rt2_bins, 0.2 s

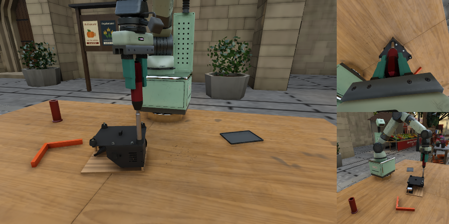R 490 40 273, -1 0 -100, 91 -40 -1, 30. Camera 934 229 353, -92 -21 -32, -22 97 0

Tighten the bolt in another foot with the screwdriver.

0 128 128 128 128 128 128 255
